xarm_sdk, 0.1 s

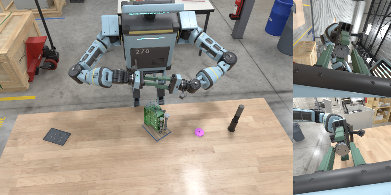R 429 -2 367, 5 98 -19, 99 -3 10, 37. L 430 14 363, -5 -98 19, -8 19 98, 46. Base. Camera 1338 -128 1191, -69 6 -72, 9 100 0
right.set_servo_cartesian([428.5, -1.9, 367.1, 153.4, -77.7, 114.3])
right.set_gripper_position(289)
left.set_servo_cartesian([430.0, 13.9, 362.8, 79.0, -5.1, -1.8])
left.set_gripper_position(353)
base.move(0.0, 0.0, 0.0)

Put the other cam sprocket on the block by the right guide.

right.set_servo_cartesian([428.3, -1.9, 367.1, 153.4, -77.7, 114.3])
right.set_gripper_position(212)
left.set_gripper_position(374)
base.move(0.0, -0.2, 0.0)
